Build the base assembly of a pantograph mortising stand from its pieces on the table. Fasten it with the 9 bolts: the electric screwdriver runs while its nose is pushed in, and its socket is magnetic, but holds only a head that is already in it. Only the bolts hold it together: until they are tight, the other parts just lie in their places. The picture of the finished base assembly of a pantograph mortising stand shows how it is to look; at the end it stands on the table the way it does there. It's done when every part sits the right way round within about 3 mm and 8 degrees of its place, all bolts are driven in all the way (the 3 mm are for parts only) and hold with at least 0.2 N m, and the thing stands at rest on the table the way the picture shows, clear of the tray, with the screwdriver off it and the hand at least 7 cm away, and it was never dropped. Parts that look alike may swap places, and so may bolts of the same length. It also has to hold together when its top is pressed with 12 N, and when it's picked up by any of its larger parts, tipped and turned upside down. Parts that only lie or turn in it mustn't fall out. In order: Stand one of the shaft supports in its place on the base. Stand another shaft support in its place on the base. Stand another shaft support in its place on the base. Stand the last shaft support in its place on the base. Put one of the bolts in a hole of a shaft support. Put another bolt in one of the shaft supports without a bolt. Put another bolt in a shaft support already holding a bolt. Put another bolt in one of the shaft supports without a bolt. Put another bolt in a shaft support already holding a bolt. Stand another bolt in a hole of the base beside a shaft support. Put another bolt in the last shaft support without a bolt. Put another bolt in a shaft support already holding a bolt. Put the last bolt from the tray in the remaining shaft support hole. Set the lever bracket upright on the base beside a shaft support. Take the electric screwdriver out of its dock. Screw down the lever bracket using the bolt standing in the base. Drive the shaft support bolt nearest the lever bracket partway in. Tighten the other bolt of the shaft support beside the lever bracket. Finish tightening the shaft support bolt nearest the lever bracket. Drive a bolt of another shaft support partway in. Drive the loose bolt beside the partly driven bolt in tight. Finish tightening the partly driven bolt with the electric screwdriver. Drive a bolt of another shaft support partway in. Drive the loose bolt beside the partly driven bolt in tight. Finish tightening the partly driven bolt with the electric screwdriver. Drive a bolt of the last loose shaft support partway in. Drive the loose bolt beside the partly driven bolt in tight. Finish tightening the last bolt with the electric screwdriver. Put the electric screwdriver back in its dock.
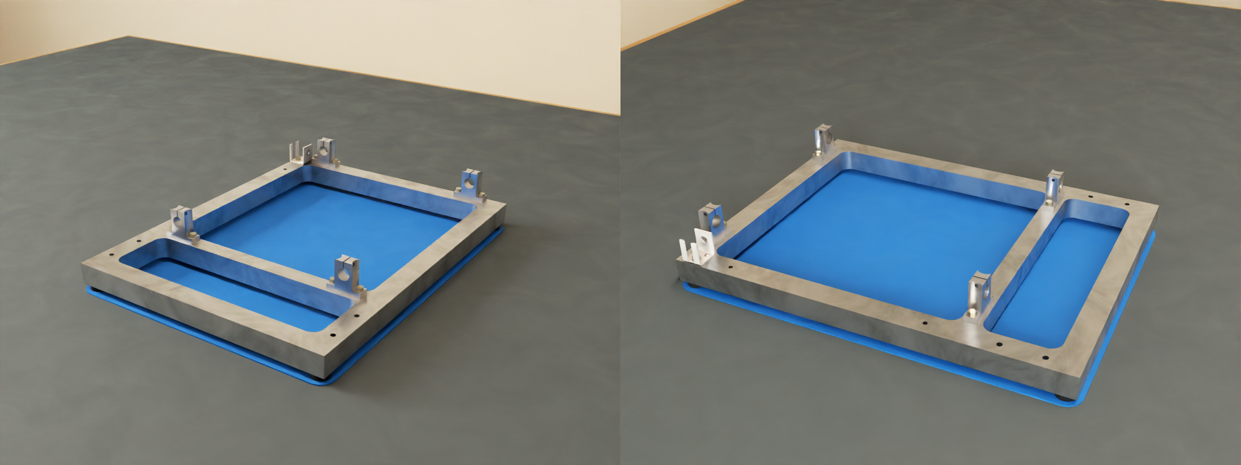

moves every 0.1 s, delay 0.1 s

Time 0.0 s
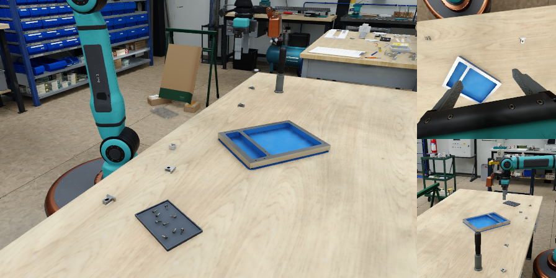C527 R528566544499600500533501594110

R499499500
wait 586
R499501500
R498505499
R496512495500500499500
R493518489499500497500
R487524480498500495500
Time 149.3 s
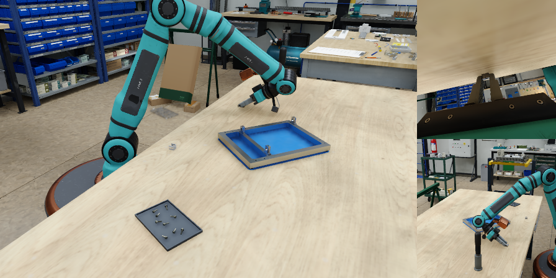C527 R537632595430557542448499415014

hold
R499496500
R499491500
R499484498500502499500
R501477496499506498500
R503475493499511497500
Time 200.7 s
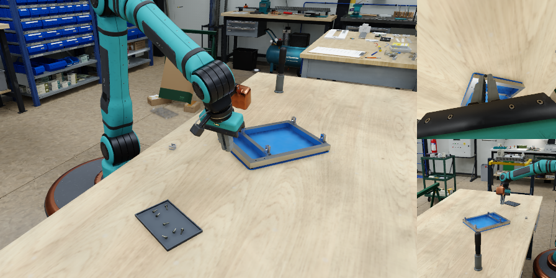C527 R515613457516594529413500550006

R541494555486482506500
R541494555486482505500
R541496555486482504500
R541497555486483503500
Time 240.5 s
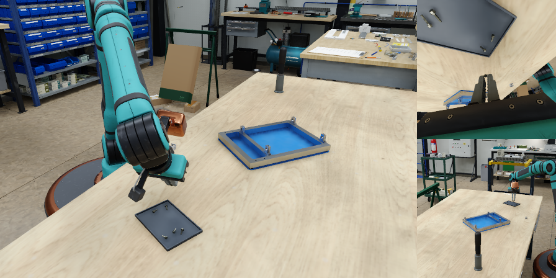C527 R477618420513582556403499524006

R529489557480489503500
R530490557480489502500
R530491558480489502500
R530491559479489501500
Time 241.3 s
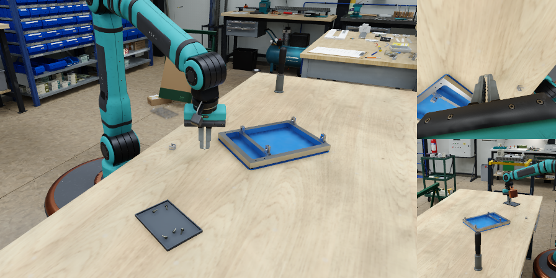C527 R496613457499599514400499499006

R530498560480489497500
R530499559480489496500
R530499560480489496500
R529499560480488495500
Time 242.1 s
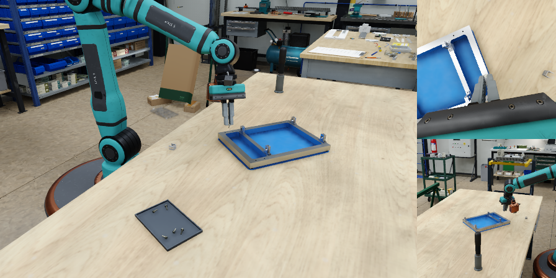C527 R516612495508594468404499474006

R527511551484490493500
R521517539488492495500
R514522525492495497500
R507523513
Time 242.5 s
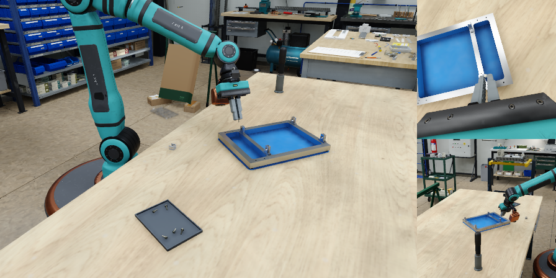C527 R526617513520585451407500462006

R502520505499499499500
R500514502
R499507500
hold
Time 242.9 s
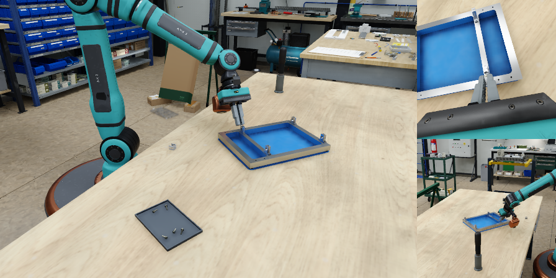C527 R527623515521584450408500461006

hold
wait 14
R499500500
R499501498
R499502497
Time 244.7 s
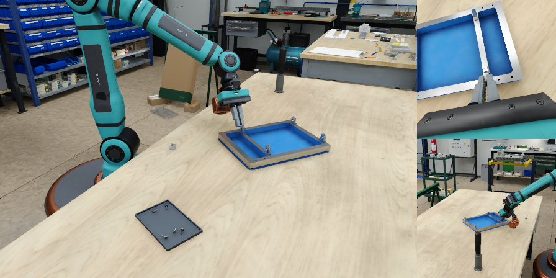C527 R527624515521584450408500461006

R499502497
hold
R499501499
hold
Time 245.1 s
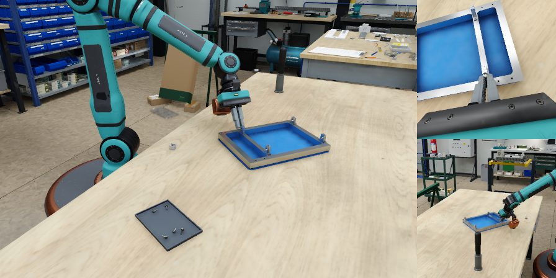C527 R527624514521584450408500461006

hold
R499500500
R499500500
hold
R499501500
hold
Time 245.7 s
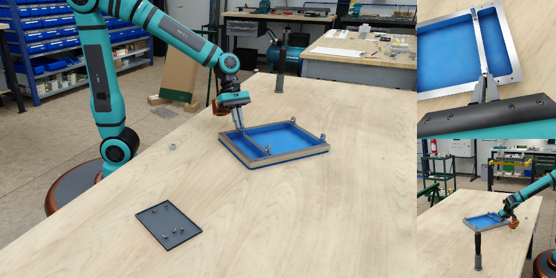C527 R527625514521584450408500461006

R500501500
R500501500
hold
R500501500
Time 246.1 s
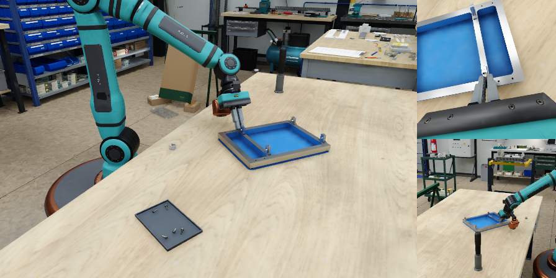C527 R527626514521584450408500461006

R499501501
R499501501
hold
hold
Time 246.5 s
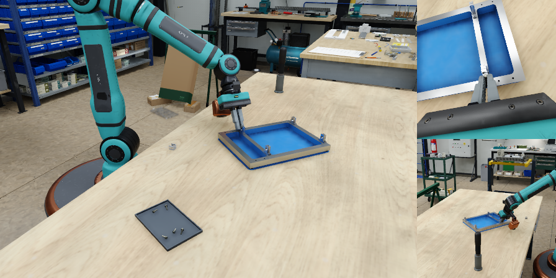C527 R527626514521584450408500461006

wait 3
R499499500500500500515
R499499500500500500504
hold
hold
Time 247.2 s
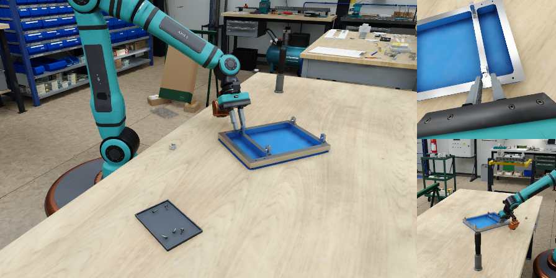C527 R527626514521584450408500461010

hold
hold
hold
hold
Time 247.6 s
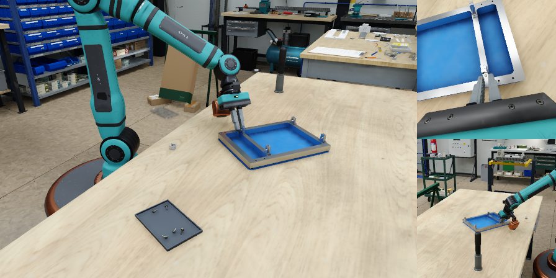C527 R527626514521584450408500461010

hold
hold
hold
hold
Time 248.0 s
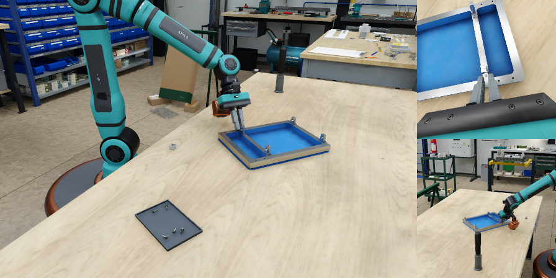C527 R527626514521584450408500461010

hold
hold
hold
hold
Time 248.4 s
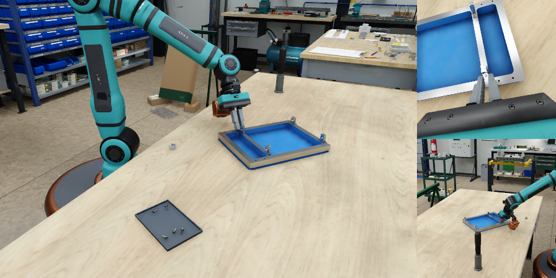C527 R527626514521584450408500461010

hold
hold
hold
hold
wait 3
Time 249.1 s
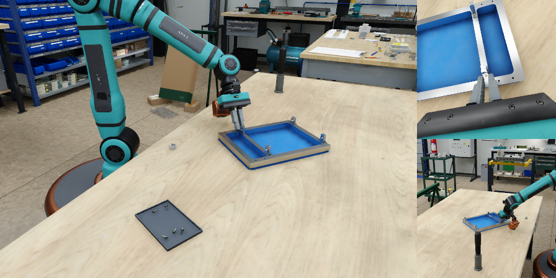C527 R527626514521584450408500461010

hold
hold
hold
hold
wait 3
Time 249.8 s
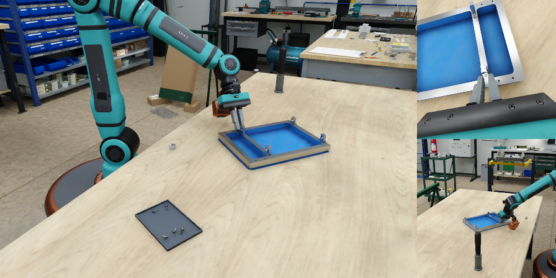C527 R527626514521584450408500461010

hold
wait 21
R499498500
R499494500
R499488500
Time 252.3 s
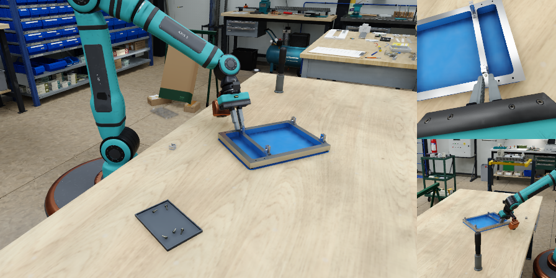C527 R527626514521584450408500461010

R499480498500501500500
R497476495501504501500
R496478490503509501500
R494483484505514502500
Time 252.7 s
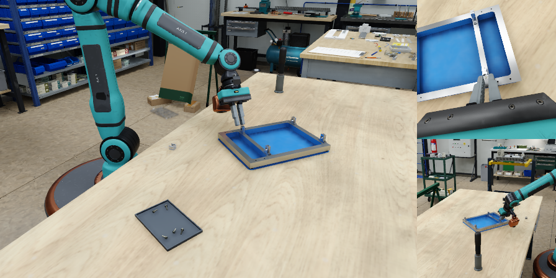C527 R527621514520584450407499463010

R493488479507518502500
R492490475508521502500
R491492474509522502500
R490493473510523501500
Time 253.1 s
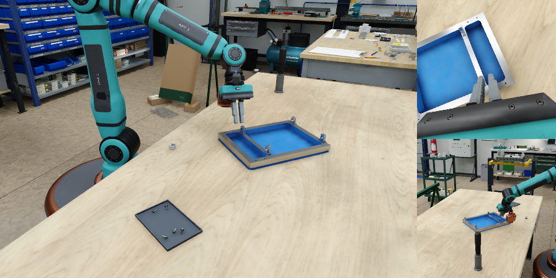C527 R525617507508588454402500482010

R490494473510523500500
R490495472509523500500
R490496472509523499500
R490496472509523499500
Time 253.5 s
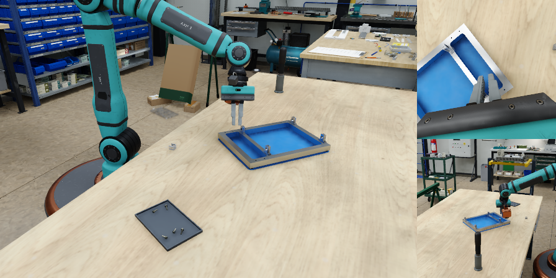C527 R521615497496594465401500511010

R490497473509523498500
R490498473509523498500
R489499474509523497500
R489499473508523496500
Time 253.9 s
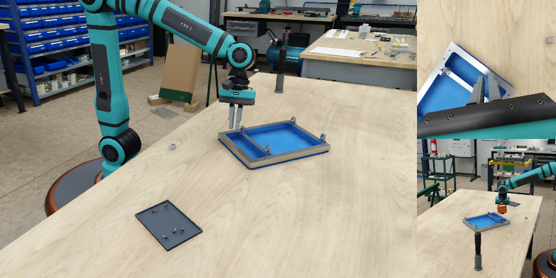C527 R519615489491596475406500533010

R488499474508523496500
R488500474508523496500
R489500474508523495500
R490499473507523494500
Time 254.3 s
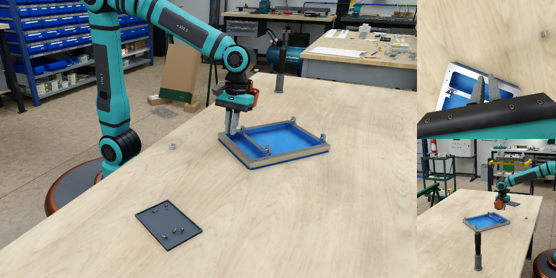C527 R515615479491599489419500559010

R490499473507523493500
R490499474506523493500
R490499474506523493500
R490498474505523493500
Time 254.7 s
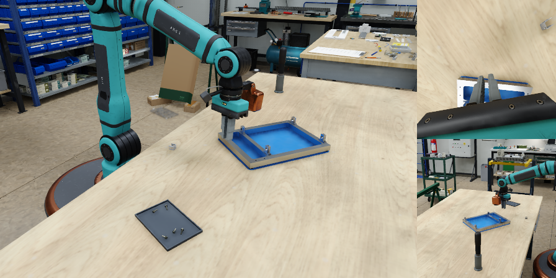C527 R512615471496600497435500576010

R490498474505523492500
R490498474504523492500
R490499474504523491500
R491499473503522491500
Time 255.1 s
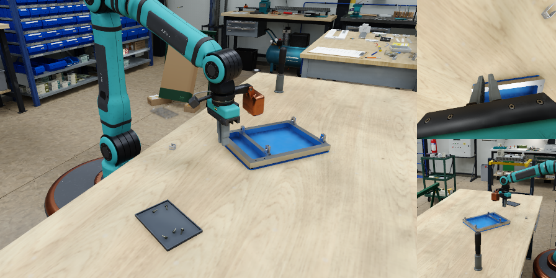C527 R509615463505600503457500590010

R490500473502522491500
R491499474502523491500
R490499475501523490500
R491499475501523490500
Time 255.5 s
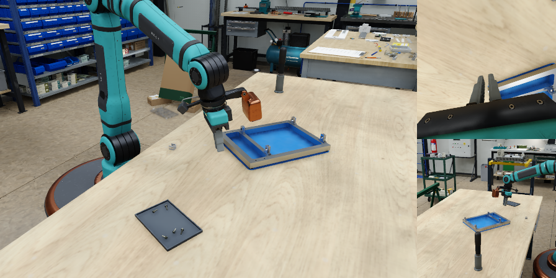C527 R506615453517598503485500599010

R490500475500523490500
R490501475499523491500
R489501474499523491500
R489500473498523491500
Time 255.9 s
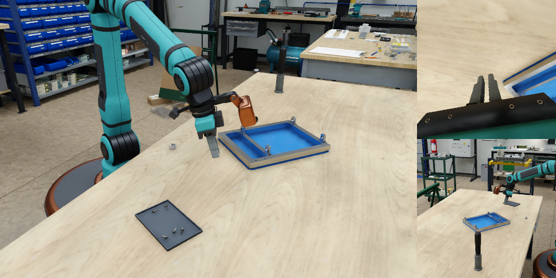C527 R502616444528596497511500599010

R489500473497523490500
R490500473496523491500
R490500474496523491500
R491500474496523491500
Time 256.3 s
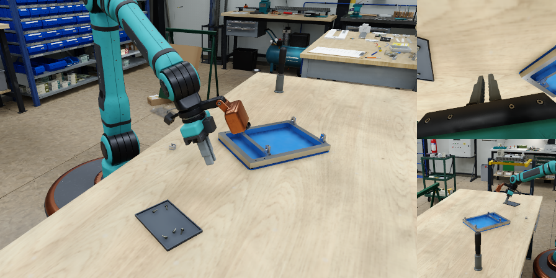C527 R499616435536592486536500593010

R491500474495523491500
R491500473494523492500
R490500473493523492500
R490500474493523493500
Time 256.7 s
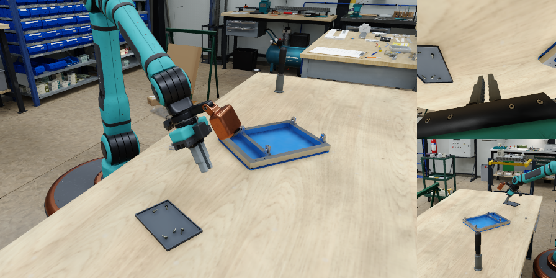C527 R497617428539588474556500583010

R490499474493523493500
R490499474493523493500
R490500474492523494500
R490501474492523494500
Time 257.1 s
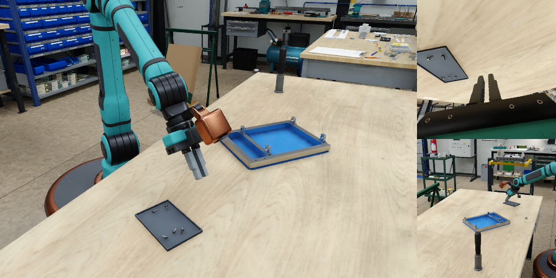C527 R493617418536582456578500563010

R490500476491521495500
R491500477492520496500
R492500480492518497500
R493500481493517498500
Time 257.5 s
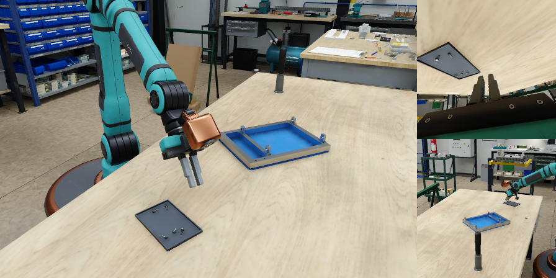C527 R490618410528576441590500543010

R493500482493516498500
R493500482493516498500
R493500482493517498500
R492500481492519498500
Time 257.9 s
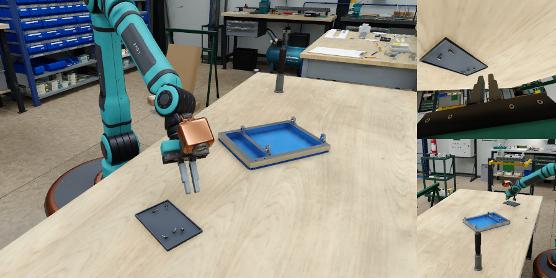C527 R488618404519572433596501528010

R492499479491520499500
R491500477490522499500
R491500475490522499500
R491499476490521500500
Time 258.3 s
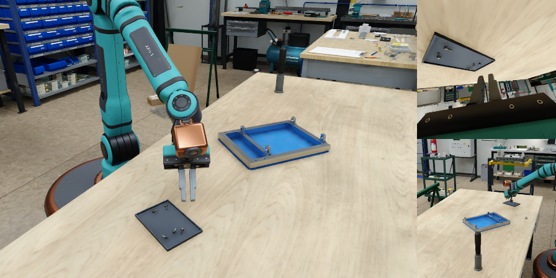C527 R485619397504565424600501506010

R493498479491518500500
R494498484493515501500
R496498489495511501500
R497497492496508501500
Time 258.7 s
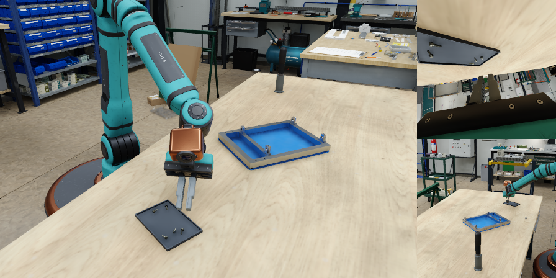C527 R483619391489558419599501487010

R498498496
hold
R499498501500501500500
R499498501
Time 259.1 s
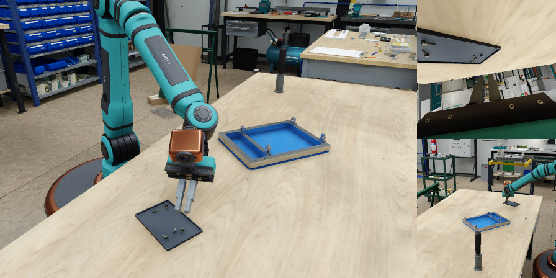C527 R483619389484556419598501481010

hold
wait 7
R499499501
R499502501
R498506500500499500500
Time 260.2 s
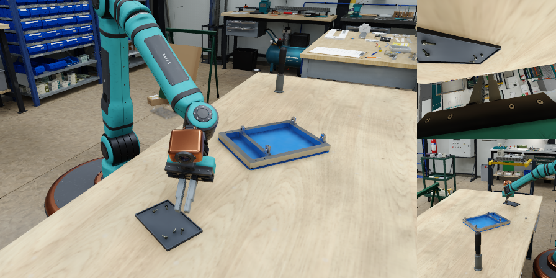C527 R483619389484556419598501481010

R499512500
R499516501
R499521501
R499523501
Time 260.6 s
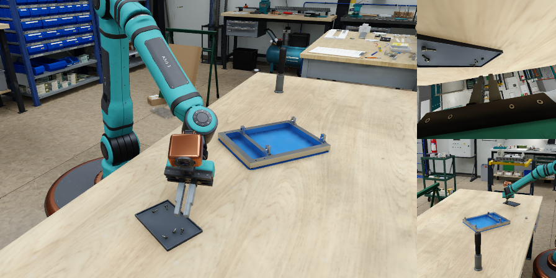C527 R482622389484556419598501482010

R499520501
R499515501
R500508501
R500505501
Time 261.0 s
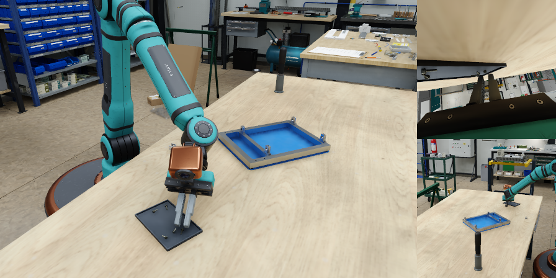C527 R482630389484556419598501482010

hold
R500501501
hold
hold
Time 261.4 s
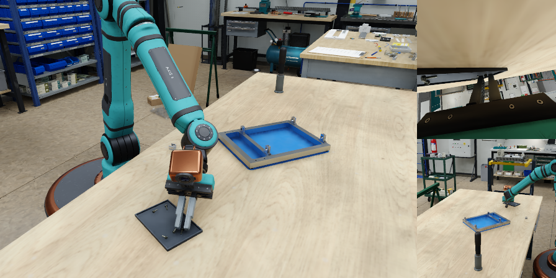C527 R482631389484556419598501482010

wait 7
R499498501
R499497501
hold
hold
hold
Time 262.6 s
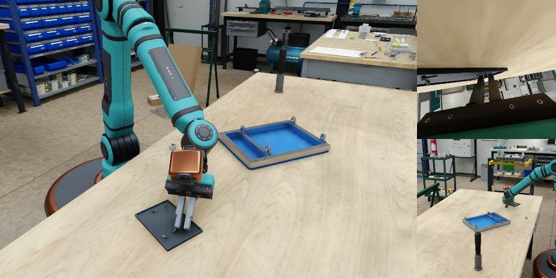C527 R482631389484556419598501482010

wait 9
R499499501499500500490
hold
hold
hold
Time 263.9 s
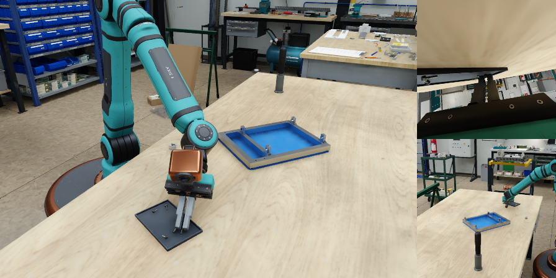C527 R482631389484556418598501482006

R500498500
R500494500
R501489501
R502481506502499499500
R505475513504498499500
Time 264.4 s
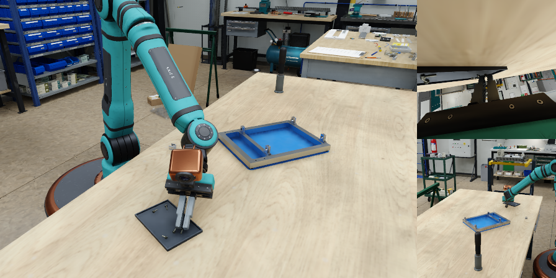C527 R483629389484556418598501482006

R509471527509496498500
R514472541513494498500
R519475553517491498500
R523479560520490498500
